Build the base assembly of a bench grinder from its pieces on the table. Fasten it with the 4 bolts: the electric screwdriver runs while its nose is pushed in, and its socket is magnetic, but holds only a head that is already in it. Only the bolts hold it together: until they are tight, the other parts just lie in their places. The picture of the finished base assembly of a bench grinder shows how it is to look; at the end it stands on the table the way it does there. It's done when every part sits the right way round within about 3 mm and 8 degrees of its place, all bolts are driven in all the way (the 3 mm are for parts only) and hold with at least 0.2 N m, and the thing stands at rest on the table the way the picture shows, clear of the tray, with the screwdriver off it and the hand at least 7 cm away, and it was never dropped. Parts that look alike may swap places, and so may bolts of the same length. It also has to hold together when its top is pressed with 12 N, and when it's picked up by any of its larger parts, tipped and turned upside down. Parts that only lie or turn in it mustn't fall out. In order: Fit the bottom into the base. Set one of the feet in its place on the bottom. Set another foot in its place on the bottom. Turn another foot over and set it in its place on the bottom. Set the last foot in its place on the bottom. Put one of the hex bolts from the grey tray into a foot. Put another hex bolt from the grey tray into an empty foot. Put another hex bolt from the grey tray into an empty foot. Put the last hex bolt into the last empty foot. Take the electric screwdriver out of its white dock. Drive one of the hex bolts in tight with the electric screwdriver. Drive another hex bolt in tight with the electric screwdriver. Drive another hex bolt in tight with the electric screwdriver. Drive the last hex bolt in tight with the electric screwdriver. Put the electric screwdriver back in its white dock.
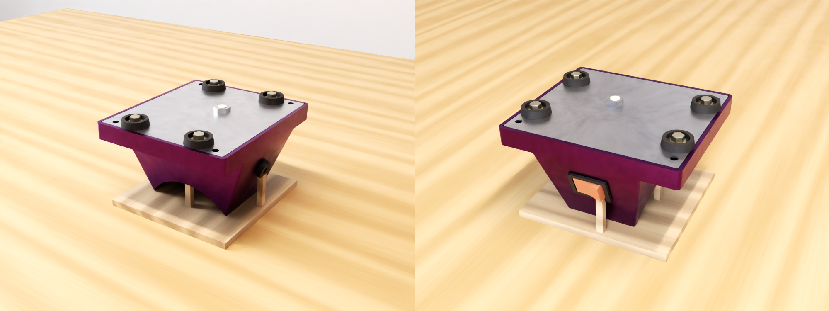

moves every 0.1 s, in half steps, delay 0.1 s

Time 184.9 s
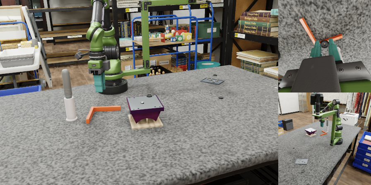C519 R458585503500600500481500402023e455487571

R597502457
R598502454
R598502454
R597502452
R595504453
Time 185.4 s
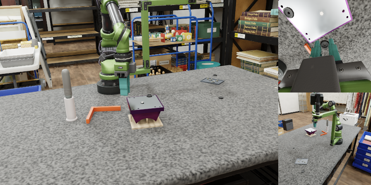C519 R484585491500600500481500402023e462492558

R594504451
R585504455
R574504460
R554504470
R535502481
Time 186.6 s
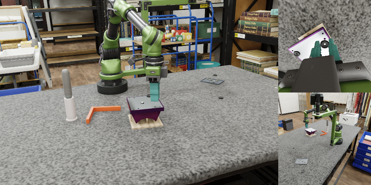C519 R510587478500600500481500402023e475505543

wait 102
R500502500
R500508500
R500518500
R500526500
R500528500
R499522498
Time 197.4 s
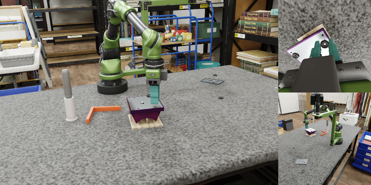C519 R510590478500600500481500402023e475506542

R499514498
R500510500
hold
R500502500
hold
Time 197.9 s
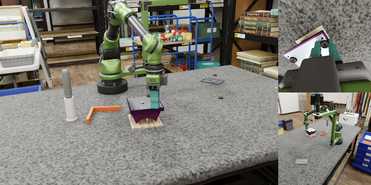C519 R510594478500600500481500402023e476507541

hold
hold
hold
R500500500500500500509
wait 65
R500490500
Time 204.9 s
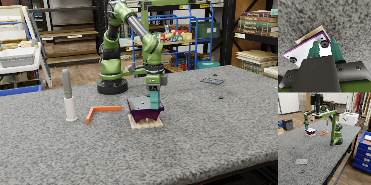C519 R510594478500600500481500402032e476507541

R501478502500500500504
R511464510500494496500
R527460520498488490500
R551476538498484486500
R572500554499480483500
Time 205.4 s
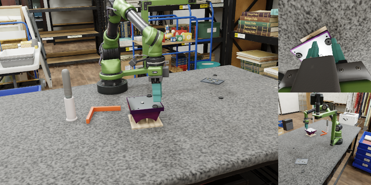C519 R514587481505600499487500401036e475504544

R584512564500478480500
R584516566500478480500
R583516567500478480500
R583516567501478479500
R583516567504478480500
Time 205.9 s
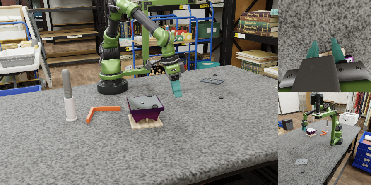C519 R536590498522597501507500400036e475500548

R583516567504478480500
R582516565504480480500
R583516567504480480500
R583516567505478482500
R581514568505478482500
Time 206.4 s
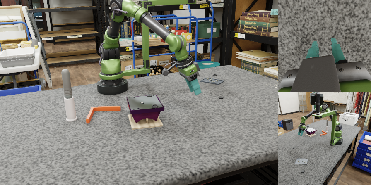C519 R559595516538592511527500404036e479503547

R581514568507478481500
R581514568508478481500
R581516568508478481500
R581514568508478483500
R571512562508482485500
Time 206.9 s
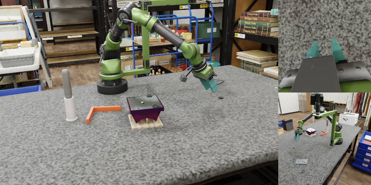C519 R580599534549583526546501411036e487512541

R561510553507484486500
R545508539506488488500
R529506524504492494500
R515502513503496496500
hold
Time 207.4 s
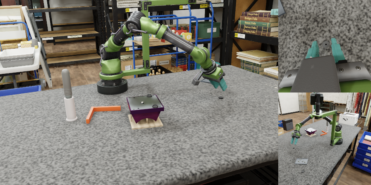C519 R593601545552577536557500418036e495521538

R499500498
hold
hold
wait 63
R501508502500500500497
R506528504500500500496
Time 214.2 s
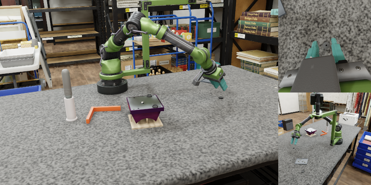C519 R593601545553577536556500417036e495521538

R509544505500500500508
R507544506
R506534504
R504522503
R503516501
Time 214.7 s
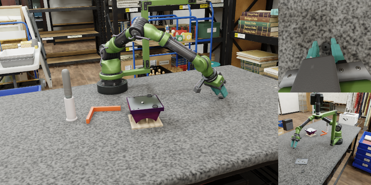C519 R595611546553577536556500417034e498527536

R501510502
R501506502500500500497
R500502500500500500508
hold
hold
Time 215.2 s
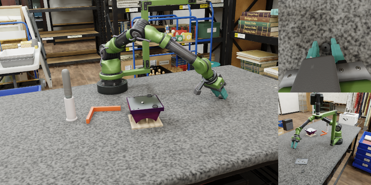C519 R595613547553577536557500418031e499529536

R500500500500500500497
hold
hold
R500500500500500500496
R500500500500500500508
R500500500500500500497
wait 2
R500500500500500500496
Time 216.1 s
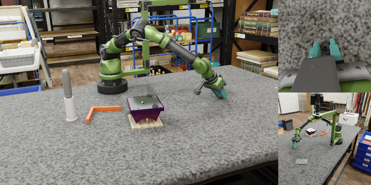C519 R595613547553577536557500418028e499529536

R500500500500500500508
R500500500500500500508
R500500500500500500497
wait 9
Re492512488
hold
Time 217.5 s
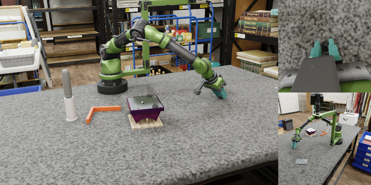C519 R595613547553577536557500418023e499529536

hold
R500494500499500503500
R500486500496500506500
R498478496492500511500
R493476494488500517500
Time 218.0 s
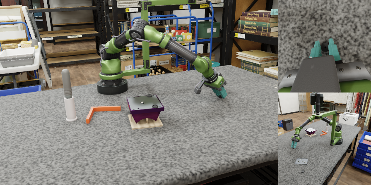C519 R595611547551578536556501417023e498529536

R484480485484500523500
R475486474482500526500
R469492466481500529500
R465496463481500529500
R465498463482500528500
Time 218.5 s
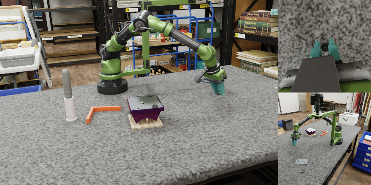C519 R590607541533591523556500417023e503520546

R465498463482500526500
R465502463480500527500
R467508467481500529500
R478518477483500526500
R488526488485500520500
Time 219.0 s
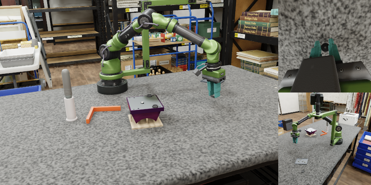C519 R581607532509599506556500417023e508519552

R494524496489500514500
R497518499495500509500
R504514503
R509512505
R513508509
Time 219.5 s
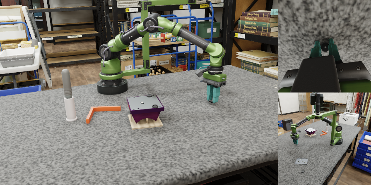C519 R579612530497600499556501417023e514524555

R514504511498500501500
R518506514
R518504514
R517504512
R516504510
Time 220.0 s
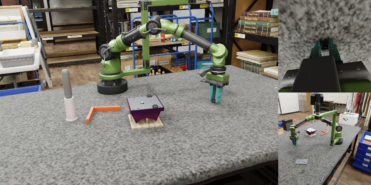C519 R583613533496600498556500417024e517527557

R513504509
R511506508
R507506506
R504504503502500499509
hold
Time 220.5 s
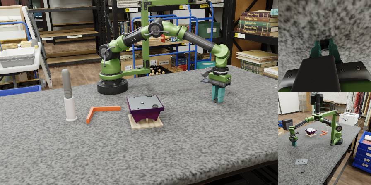C519 R586614535496600498556500417024e519529558

hold
hold
hold
hold
hold
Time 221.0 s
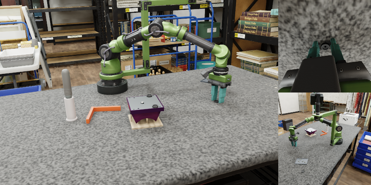C519 R587615535497600499556501417033e519530558

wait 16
R500500500500500500497
hold
hold
hold
hold
R500500500500500500497
hold
R500500500500500500497
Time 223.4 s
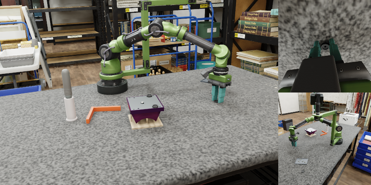C519 R587615535497600499556501417027e519530558

hold
R500500500500500500497
hold
R500500500500500500497
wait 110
R500496500
R500484500
R496468497
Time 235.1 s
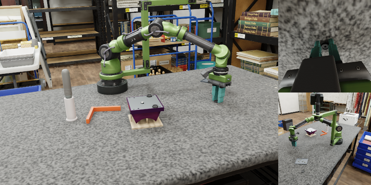C519 R587614535497600499556501417023e519529558

R489450492
R471440481
R452436468
R436440457
R428444455
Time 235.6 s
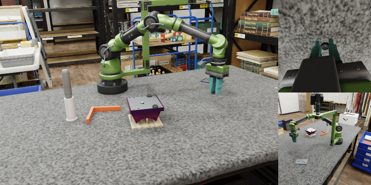C519 R581601531497600498556500417023e513520558

R424450452
R423456450
R420462447
R419470445
R416478444
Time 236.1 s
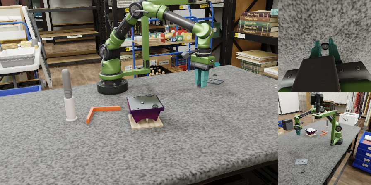C519 R560588518497600499556500417023e497507555

R414486445
R414492444
R414498444
R414502445
R416502444
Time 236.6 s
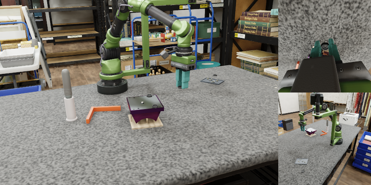C519 R537585503497600499556501417023e484501552

R415502443
R414502444
R414502444
R414504444
R420506447
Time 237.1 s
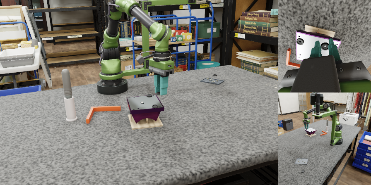C519 R514585488497600499556501417023e475500549

R429504454
R443504463
R459502473
R477502484
R490500494
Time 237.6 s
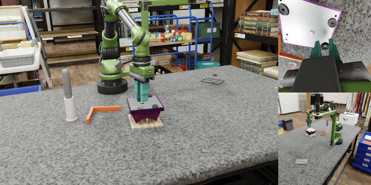C519 R497587477497600499556501417023e468502544

hold
hold
hold
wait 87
R500502500
R500508500
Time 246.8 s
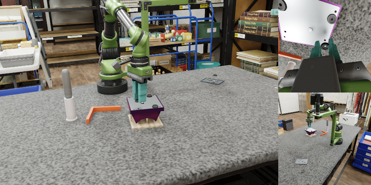C519 R496587476497600499556501417023e468502544

R500516500
R500524500
R500528500
R501524502
R500516500
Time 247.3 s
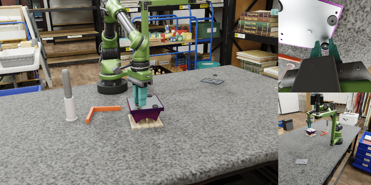C519 R496590476497600499556501417023e468503542

R500510500
R500506500
hold
hold
hold
